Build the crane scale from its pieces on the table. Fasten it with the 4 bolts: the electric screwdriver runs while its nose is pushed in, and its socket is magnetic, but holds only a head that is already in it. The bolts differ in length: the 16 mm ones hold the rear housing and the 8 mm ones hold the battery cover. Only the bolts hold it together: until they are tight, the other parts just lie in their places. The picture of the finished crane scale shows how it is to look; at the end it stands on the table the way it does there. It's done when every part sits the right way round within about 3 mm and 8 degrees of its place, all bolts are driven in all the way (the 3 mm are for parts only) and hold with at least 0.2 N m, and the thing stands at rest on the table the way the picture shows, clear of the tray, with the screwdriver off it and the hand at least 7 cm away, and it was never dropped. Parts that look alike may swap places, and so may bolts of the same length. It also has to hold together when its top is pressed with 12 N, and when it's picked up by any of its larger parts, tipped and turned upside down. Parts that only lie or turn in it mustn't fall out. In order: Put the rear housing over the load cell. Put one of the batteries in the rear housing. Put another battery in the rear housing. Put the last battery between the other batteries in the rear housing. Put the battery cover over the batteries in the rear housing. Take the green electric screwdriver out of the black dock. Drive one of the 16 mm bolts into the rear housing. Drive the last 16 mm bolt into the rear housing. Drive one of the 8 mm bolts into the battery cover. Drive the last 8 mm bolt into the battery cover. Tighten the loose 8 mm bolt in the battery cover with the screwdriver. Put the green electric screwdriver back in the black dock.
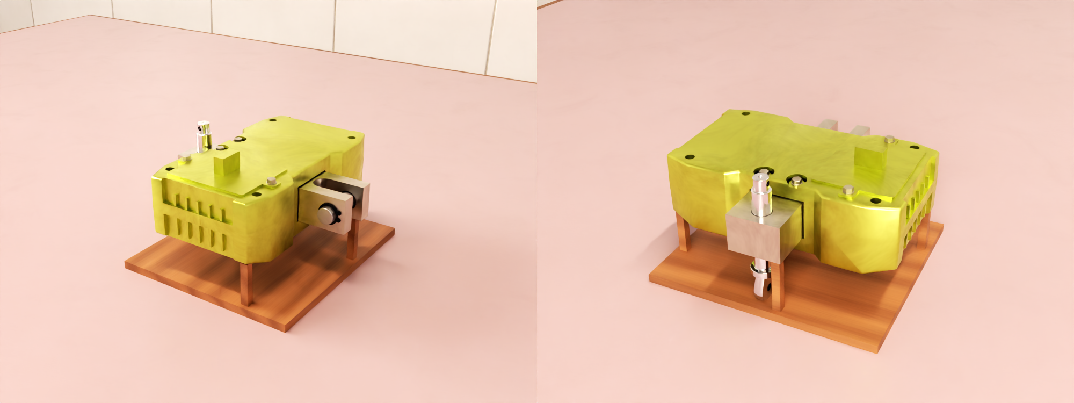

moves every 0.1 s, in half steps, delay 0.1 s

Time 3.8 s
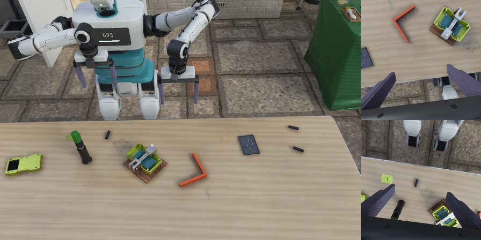C548 R406719501501600501600499501128e334672508 L495722476499600500400499498128e526653544

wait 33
E506500
E526501
E555501
E578502
E583502
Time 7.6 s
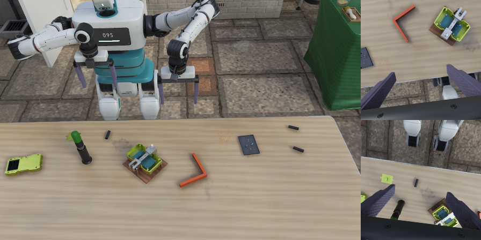C548 R406719501501600501600499501128e334672508 L495722476499600500400499498128e526653544

E565502
hold
hold
hold
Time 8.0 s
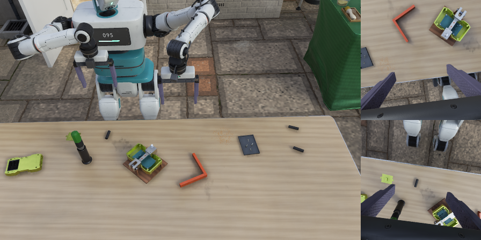C548 R406719501501600501600499501128e334672508 L495722476499600500400499498128e526653544

hold
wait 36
E498500
E483500
E454500
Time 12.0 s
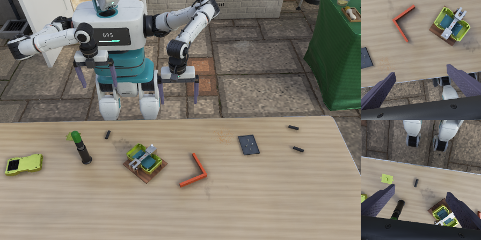C548 R406719501501600501600499501128e334672508 L495722476499600500400499498128e526653544

E420500
E392500
E376500
E376500
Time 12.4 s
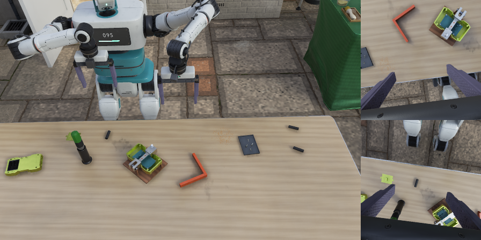C548 R406719501501600501600499501128e334672508 L495722476499600500400499498128e526653544

E393500
E423500
hold
hold
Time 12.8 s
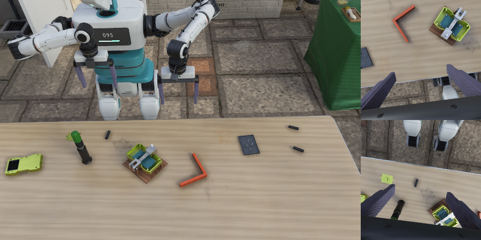C548 R406719501501600501600499501128e334672508 L495722476499600500400499498128e526653544

hold
hold
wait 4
B500500501
R502500499 L503500503 B500500506
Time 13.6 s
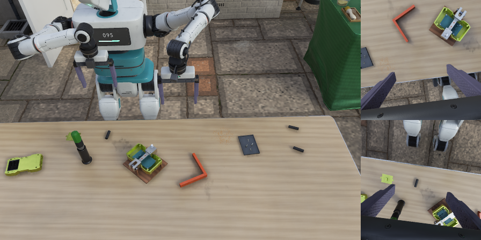C548 R406719501501600501600499501128e334672508 L495722476499600500400499498128e526653544

R508500499500498500500 L511500507500498500500 B500500513
R517500501500494500500 L521500514500494500500 B500500522
R523500501500492500500 L527500521500492500500 B500500531
R525500501500492500500 L529500523500494500500 B500500539
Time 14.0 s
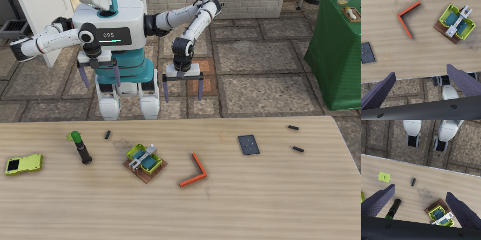C548 R411719500501600501600499507128e339672505 L501722481499600500400499492128e529653551

R525500500500494500500 L527500524500494500500 B500500546
R521500502500494500500 L526500525500492500500 B500500552
R521500504500494500500 L523500525500494500500 B500500559
R519500506498494500500 L519500524500494500500 B500500565
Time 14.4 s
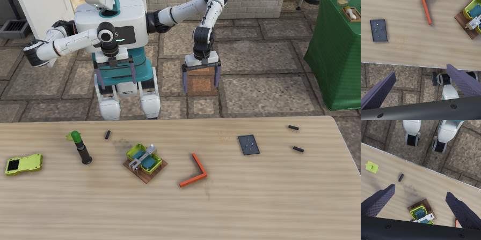C548 R429719502501600502597499526128e357672496 L522722500499600499404499473128e538655574

R516500505498494500500 L516500523500494500500 B500500569
R514498504500496500500 L513500520502496500500 B500500573
R512500504500496498500 L510498516502496500500 B500500576
R510500505500496498500 L507500517 B500500579
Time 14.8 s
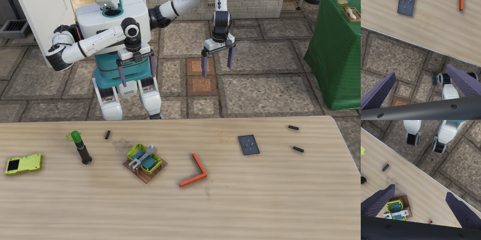C548 R452719510500600501587499549128e383672488 L542722531499600499413499450128e540657607

R507500505 L504500515500498500500 B500500580
R505500505500498500500 L504500509500498500500 B500500581
R503500503 L501500504 B500500580
B500500579
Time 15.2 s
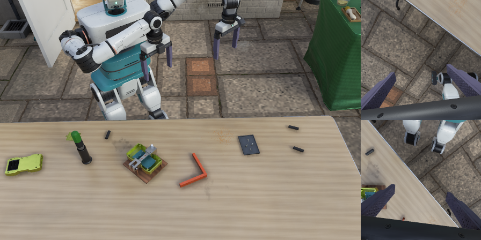C548 R473719524500600502571499571128e411672485 L554722568499600499430499429128e533659641

R498500499 L499500497 B500500577
R495500496500502500500 L499500493 B500500574
R495500493 L500498488501502498500 B500500569
R494500491500502500500 L501498484501504498500 B500500564
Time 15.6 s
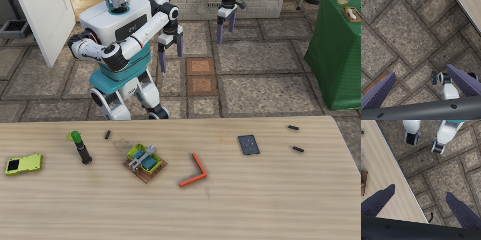C548 R487719540500600501552499585128e437672488 L556723602499600499448499414128e519658668

R493500490500504500500 L502500480500504500500 B500500559
R493500487500506500500 L503500477500504500500 B500500553
R492500485500506500500 L503500476502504501500 B500500546
R491500483500506500500 L505500472500506500500 B500500539
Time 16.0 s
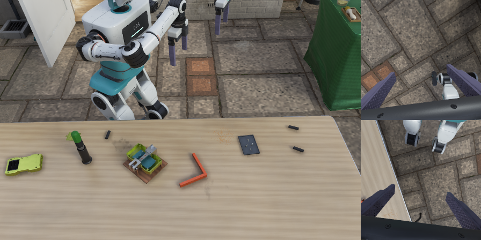C548 R495719553499600501538499592128e454672493 L553722625500600499462499407128e505657683

R492500480500506500500 L507500467500506500500 B500500531
R492500480500506500500 L508500468500506500500 B500500523
R491500478500506500500 L509500465500508500500 B500500515
R489500478500508500500 L510500465500508500500
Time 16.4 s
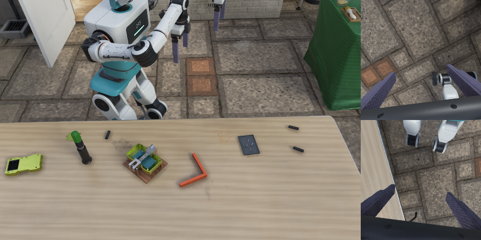C548 R497719557499600501533499594128e462672494 L551722632500600499468499405128e498654686

R490500479500508500500 L510500465500508500500 B506500501
R493500482500506500500 L507500471 B519500500
R498502488 L506502482500502500500 B533500500
L506504492500502500500 B545500501
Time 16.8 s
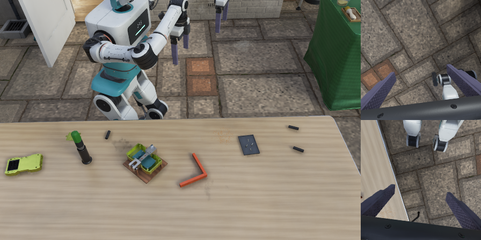C548 R498719553500600501537499593128e464673489 L555722626500600499464499407128e504652680

B553500501
B558500501
B560500501
B558500501
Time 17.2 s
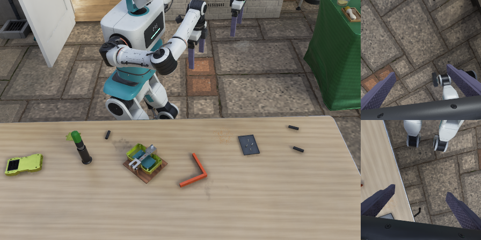C548 R519719544500600501537499593128e485673480 L576722616500600499463499407128e524652671

B552500501
L498498501 B542500501
B531500501
L497498500 B518500500
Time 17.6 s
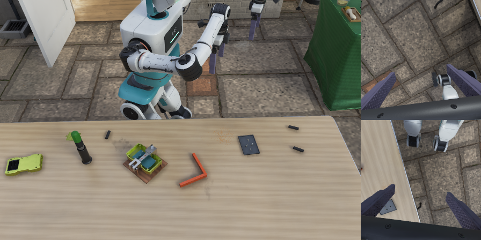C548 R541720535499600501537499593128e507673472 L598723608500600499463499407128e546652663

R497498500 L499498498 B506500499
R495498497502502499500 L499498496 B499500493
R492498491502504499500 L501498486500504500500 B498500485
R493500482500506500500 L505500472500506500500 B500500476
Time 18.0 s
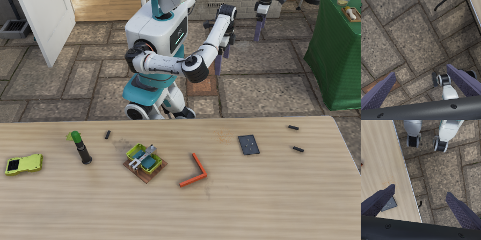C548 R545719533499600501538499592128e510673469 L602722605500600499463499407128e551652660

R491502478500508500500 L508502464500506500500 B501500467
R488502478500508500500 L506500462500508500500 B501500458
R485500479500506500500 L503498460500508500500 B500500451
R485500480500506500500 L501500462501508499500 B500500445
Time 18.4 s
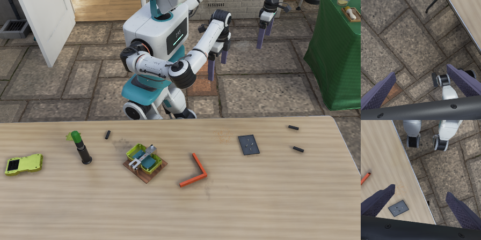C548 R538720521500600501552499586128e496673461 L605722584499600499449499414128e561651644

R488500484500506500500 L500500467500506497500 B500500438
R487500487500506500500 L498500470498506499500 B500500433
R487498488500506500500 L497500473 B500500428
R488498490499504502500 L495500478500504500500 B500500425
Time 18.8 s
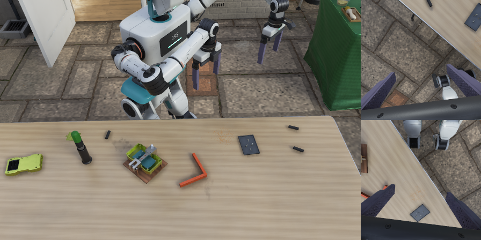C548 R523720504500600502570499571128e470674454 L603722549500600499430499429128e572650618

R491500492499504502500 L495500481500504500500 B500500422
R491500496 L496500487498504499500 B500500421
R493500497500502500500 L495500491 B500500420
B500500421
